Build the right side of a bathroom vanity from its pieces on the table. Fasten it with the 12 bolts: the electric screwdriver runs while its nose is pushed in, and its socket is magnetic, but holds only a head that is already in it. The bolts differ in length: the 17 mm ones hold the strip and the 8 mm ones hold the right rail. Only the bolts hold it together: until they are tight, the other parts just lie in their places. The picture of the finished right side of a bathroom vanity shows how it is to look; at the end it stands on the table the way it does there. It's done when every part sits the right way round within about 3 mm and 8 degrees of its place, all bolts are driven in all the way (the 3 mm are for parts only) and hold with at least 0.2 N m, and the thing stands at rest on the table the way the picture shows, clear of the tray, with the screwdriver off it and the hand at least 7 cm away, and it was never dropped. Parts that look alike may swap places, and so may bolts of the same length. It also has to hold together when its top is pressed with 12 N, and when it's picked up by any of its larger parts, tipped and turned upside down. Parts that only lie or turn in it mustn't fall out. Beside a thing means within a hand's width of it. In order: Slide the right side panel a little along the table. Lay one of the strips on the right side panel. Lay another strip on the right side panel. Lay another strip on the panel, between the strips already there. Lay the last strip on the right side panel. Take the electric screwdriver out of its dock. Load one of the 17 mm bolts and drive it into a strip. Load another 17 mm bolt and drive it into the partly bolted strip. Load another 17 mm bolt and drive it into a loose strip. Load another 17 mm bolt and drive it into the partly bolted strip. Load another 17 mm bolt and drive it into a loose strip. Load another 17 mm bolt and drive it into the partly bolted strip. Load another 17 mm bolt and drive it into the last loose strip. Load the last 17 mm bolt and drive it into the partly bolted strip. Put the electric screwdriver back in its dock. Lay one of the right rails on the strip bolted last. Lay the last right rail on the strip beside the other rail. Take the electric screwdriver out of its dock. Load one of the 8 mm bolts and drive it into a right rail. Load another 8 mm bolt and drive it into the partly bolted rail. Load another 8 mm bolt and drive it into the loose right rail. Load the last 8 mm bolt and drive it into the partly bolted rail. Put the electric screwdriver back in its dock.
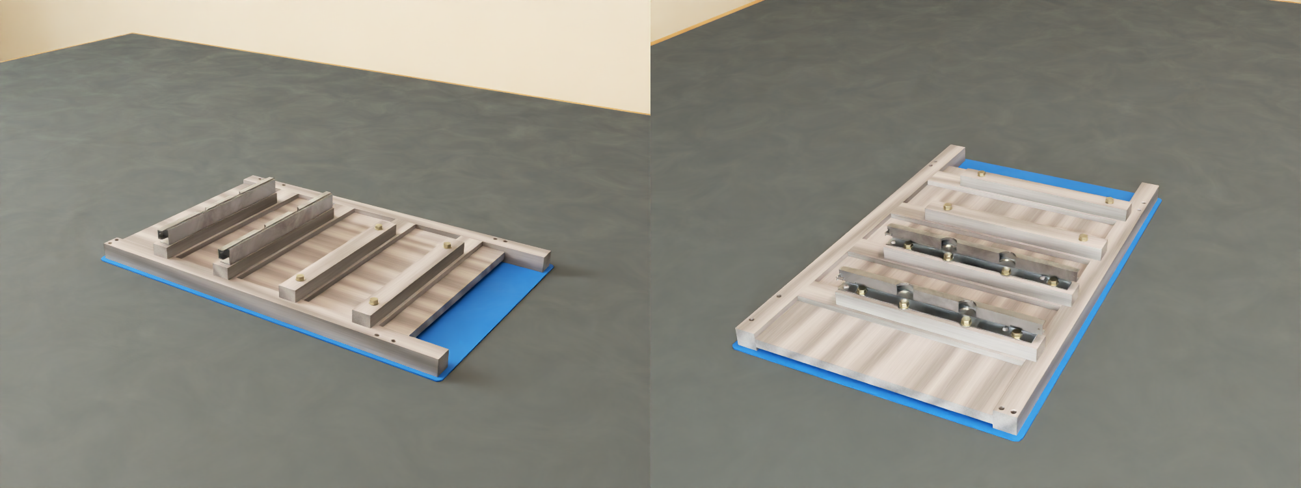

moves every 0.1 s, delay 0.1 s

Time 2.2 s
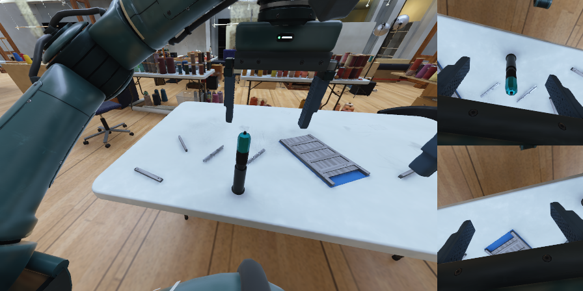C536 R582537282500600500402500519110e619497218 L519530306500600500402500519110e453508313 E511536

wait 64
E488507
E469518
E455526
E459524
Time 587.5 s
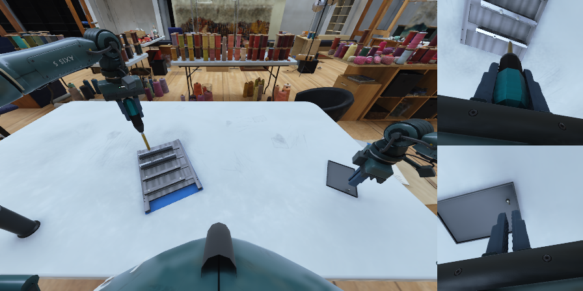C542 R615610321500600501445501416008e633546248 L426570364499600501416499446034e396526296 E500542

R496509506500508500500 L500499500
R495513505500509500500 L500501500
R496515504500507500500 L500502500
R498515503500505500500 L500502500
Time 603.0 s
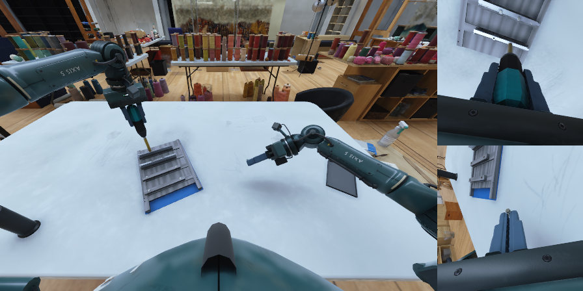C542 R524601338415552499538564567002e613574275 L426576365498600501416499446034e396529296 E500542

R459498507537482514500
R459498507538483514500
R463498507535486512500
R471498506528491509500
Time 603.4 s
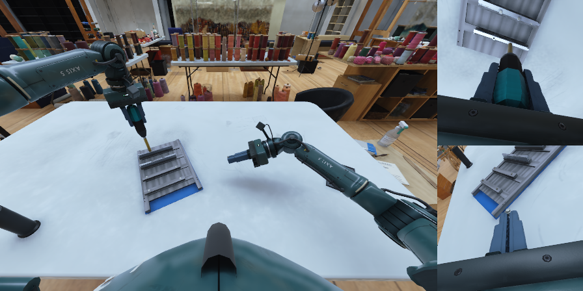C542 R507600341406535499507522597002e602585279 L426576365498600501416499446034e396529296 E500542

R481499504519495506500
R491500502509498503500
R498500500502499501500
R500500500
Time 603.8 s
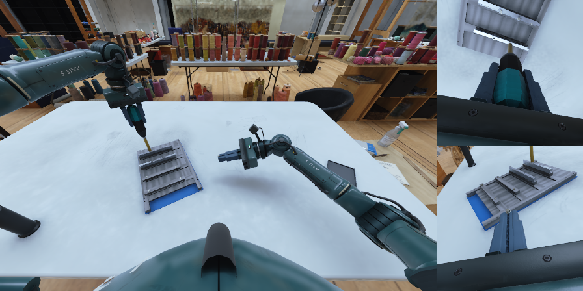C542 R500599342404528500500500600002e595590280 L426576365498600501416499446034e396529296 E500542

hold
L500504501
L500502501
L500499500
L500499500501498499500
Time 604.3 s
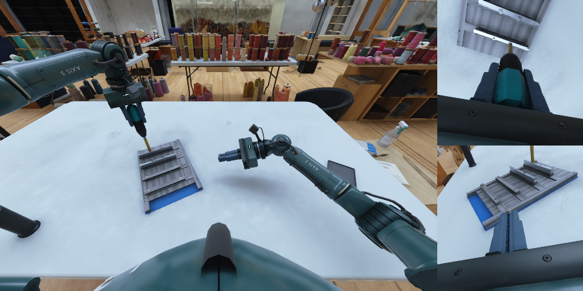C542 R500599342404528500500500600002e594590280 L426576365498600501416499446034e396528296 E500542

L500499500501496499500
L500498501
L500497501
L500495501
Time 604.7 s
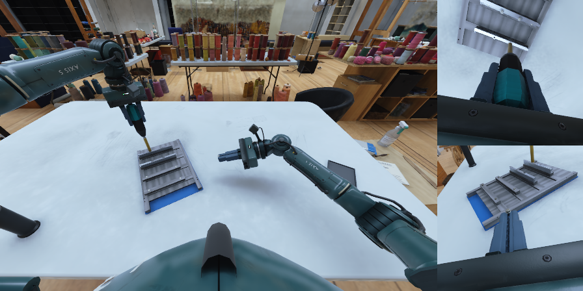C542 R500599342404528500500500600002e595590280 L426575364499600501418499443034e396528296 E500542

L500494500
hold
hold
hold
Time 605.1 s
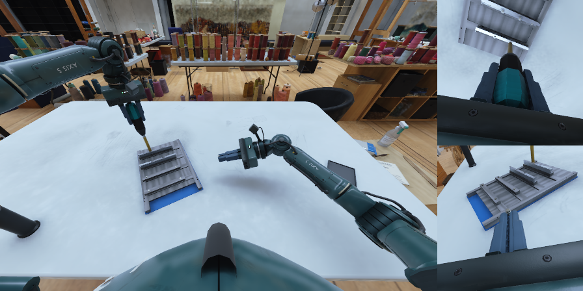C542 R500599342404528500500500600002e595590280 L426574365499600502418500443034e396528296 E500542

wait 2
L500498500
L500495500
L501490500
L501486500
L501484499
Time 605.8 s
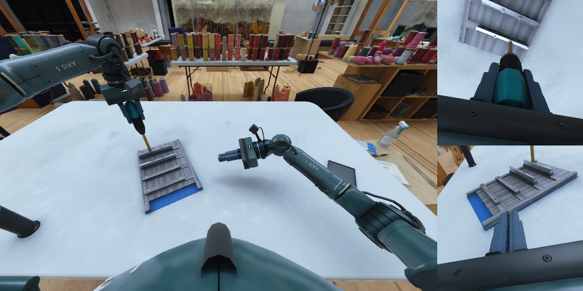C542 R500599342404528500500500600002e595590280 L426572365499600501418500443034e396527296 E500542

L506479498
L513474496
L526471492
L536472489
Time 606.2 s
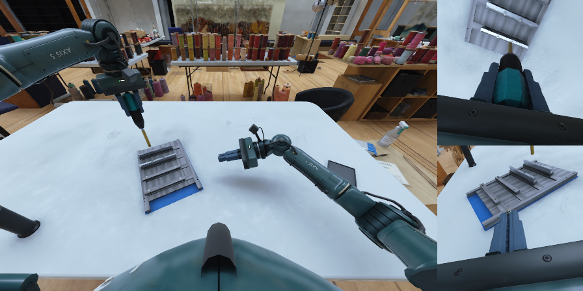C542 R500599342404528500500500600002e595590280 L428564364499600501418500443034e398524296 E500542

L544475487500501500500
L545480486499501500500
L546484486
L546486486500501500500e520488507
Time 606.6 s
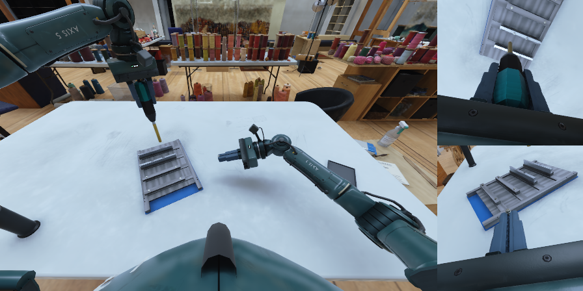C542 R500599342404528500500500600002e595590280 L445554359499600501417500444034e404519299 E500542

L547487485
L548488485
L548491485500501500500
L548493485
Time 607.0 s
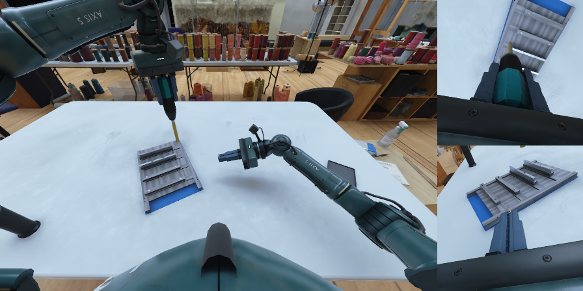C542 R500600342404528500500500600002e594590280 L465549352499600501417500445034e413514302 E500542

L549495485
L549497485500501499500
L549502486
L546507487500501500500e531497504
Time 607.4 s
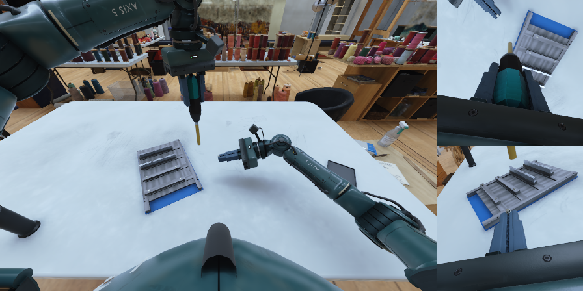C542 R500600342404528500500500600002e594590280 L485547346499600501416500446034e426512305 E500542

L533513490
L518514494
L507512498
L502506499
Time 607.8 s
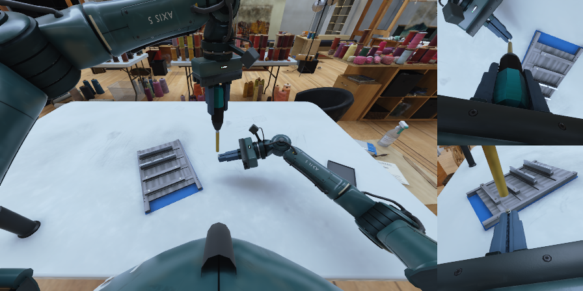C542 R500600342404528500500500600002e594590280 L500552342499600501416500446034e435512307 E500542

hold
L499500500
hold
L500499500
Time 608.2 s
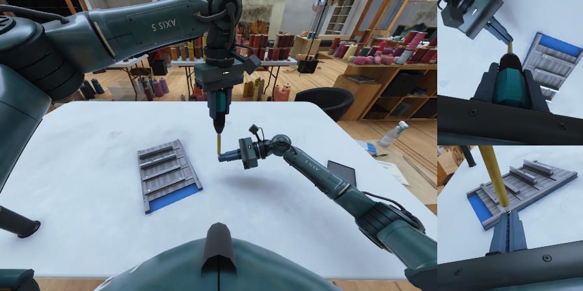C542 R500600342404528500500500600002e594590280 L501554341499600501416500446034e435513307 E500542

hold
hold
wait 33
L500501500
L500504500
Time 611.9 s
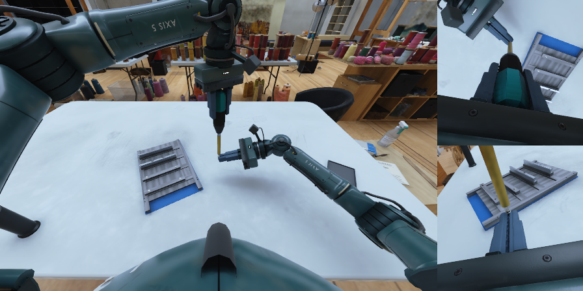C542 R500600342404528500500500600002e594590280 L500554341499600501416500446034e435513307 E500542

L500506500
L500505500
L500503499
L500503499
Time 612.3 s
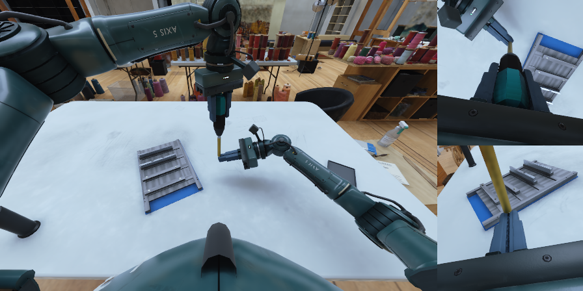C542 R500600342404528500500500600002e594590280 L501557342499600501416500446034e435515307 E500542

L500504500
L500506500
R500497500500500503500 L499505500
R500496500500500505500 L499504500
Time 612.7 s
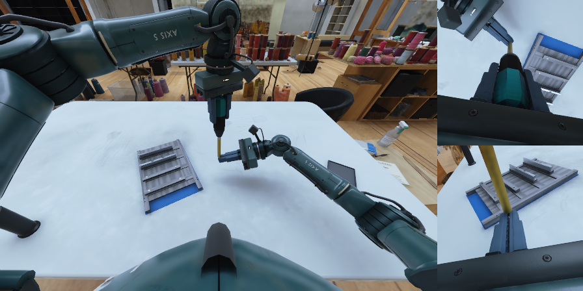C542 R500601342404529500500500600002e595590280 L501558341499600501416500446034e435515308 E500542

R499496500500500509500
R498496500501500513500 L500504500
R498497500501500515500
R498497500500500515500
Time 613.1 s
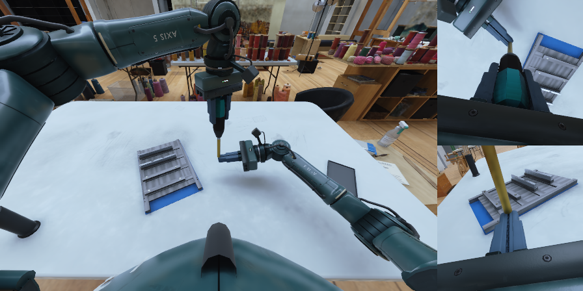C542 R500600342401516500500500600002e592594277 L500558342499600501416500446034e434515308 E500542

R499497500500500511500
R499498499500500506500
R499498500500499503500 L500500499
L500498499
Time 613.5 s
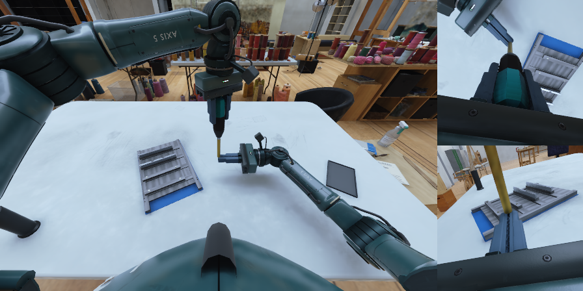C542 R499600342400504500500500600002e588598275 L500558341499600501416500446034e434515308 E500542

R500498500
hold
hold
hold
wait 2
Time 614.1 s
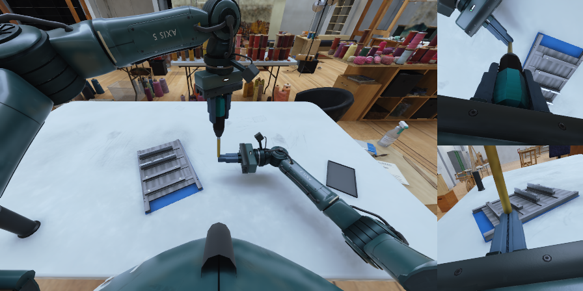C542 R499600342400503499499500600001e588598275 L500558341499600502416500446034e434515308 E500542

hold
L500500500
hold
R500499500500500501529
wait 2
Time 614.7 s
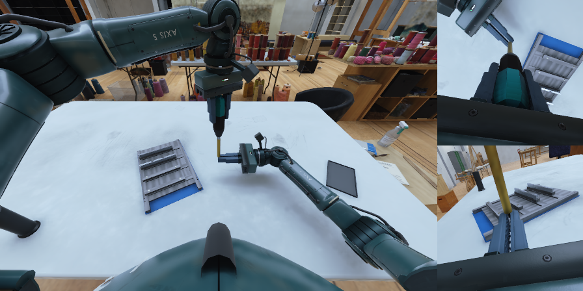C542 R499600342400503499499500600009e588598275 L500558341499600501416500446034e434515308 E500542

R499499499500500500500
hold
hold
R502501500 L500497500
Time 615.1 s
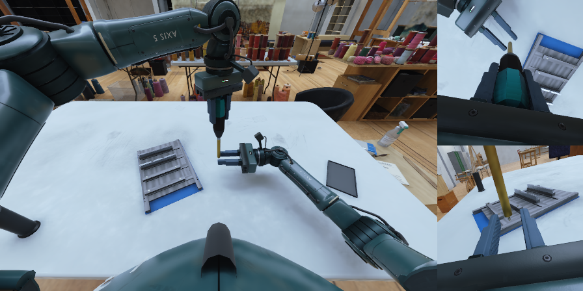C542 R499599342400502500500500600030e588598275 L500558341499600501416500446034e434515308 E500542

R505501500 L500493500
R511500500500500499500 L498488501
R520499499500500495500 L491484504
R528497500500500489500 L480483509
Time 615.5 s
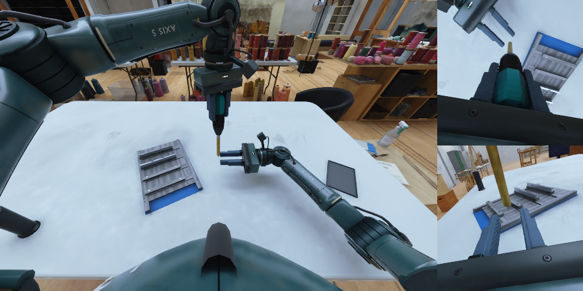C542 R502599342400504500500500600030e589598274 L500555342499600501415500447034e435514307 E500542

R535495500500500479500 L466487514
R539493500500500470500 L457493518
R539492499500500465500 L453498520
R537491500500500464500 L452501520
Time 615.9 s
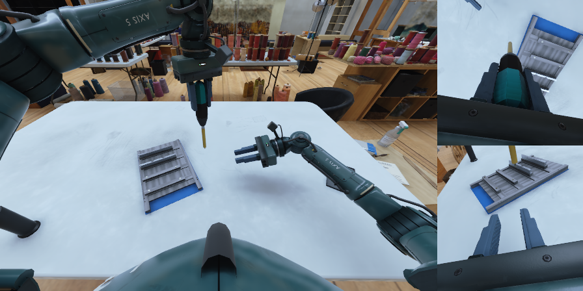C542 R517597342407537500500500600030e603587276 L485551348499600501416500446034e427514306 E500542

R536489500500499463500 L453504519
R535488500500500463500 L454506519
R536487500500500462500 L454507520
R536487500500500461500 L453508520
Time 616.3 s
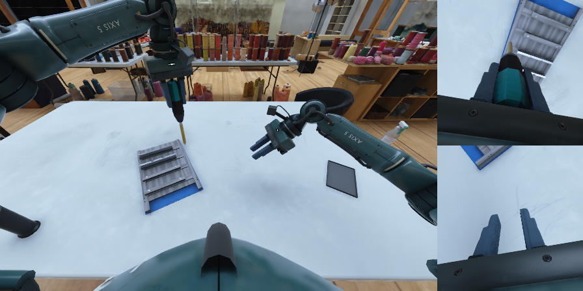C542 R532593342439579500500500600030e610568282 L465553357499600501416500446034e416517304 E500542

R534486500499500461500 L455511519e484505494
R531485500499500464500 L456514519
R524486500500500471500e487472517 L457516518
R517490499500499479500e492474511 L460519516
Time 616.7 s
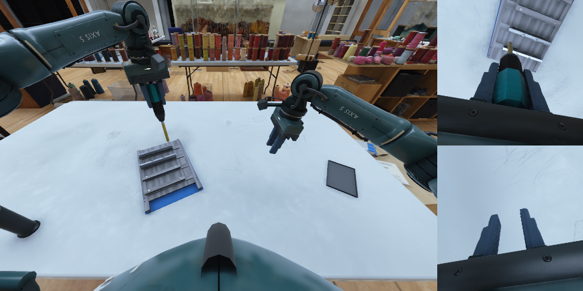C542 R546587342488599499501501600030e606554291 L446559365499600501416500446034e409519302 E500542

R508496499 L472520511
R502499499499500497500 L485519506
L495512502
L499508500
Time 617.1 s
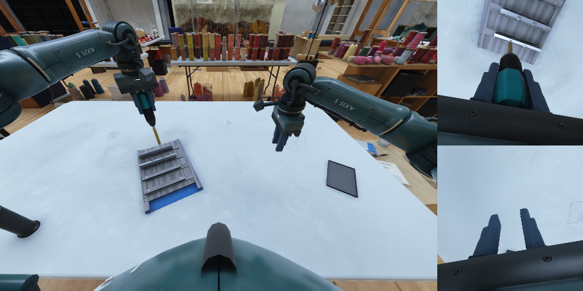C542 R550585341501600498501502600030e604547294 L436567369499600501416500446034e406524301 E500542

L501505500
L501503500
hold
R500500500
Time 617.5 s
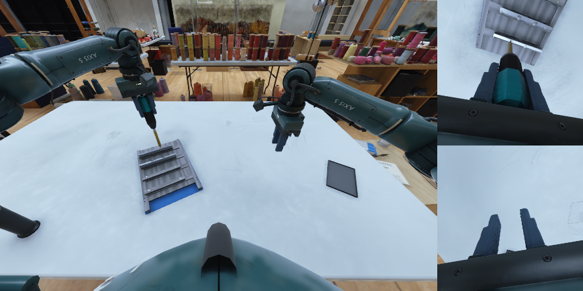C542 R549585341501600498501502600030e604547294 L436570369499600501416500446034e405525301 E500542

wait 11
L500499500
L500501500
L499503501
L499504501
L500504500
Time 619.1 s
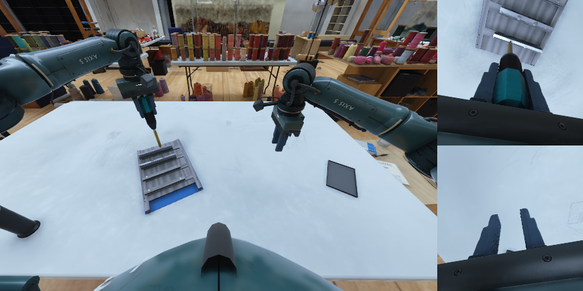C542 R549585341501600498501502600030e604548294 L436571370499600501416500446034e405526301 E500542

L501503499
L500502499
hold
L500501500
